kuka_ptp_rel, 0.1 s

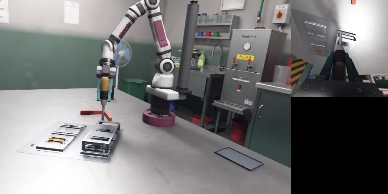R joints 19 14 133 38 45 -135, 322 13 144, 24 43 -87, -88 47 0, 33. Camera 711 862 376, -57 -79 -22, -82 56 10

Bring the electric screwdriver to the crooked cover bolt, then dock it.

PTP_REL {A1 -0.08, A2 -0.12, A3 -0.05, A4 -0.15, A5 0.09, A6 0.22}
GRIP(0.0)
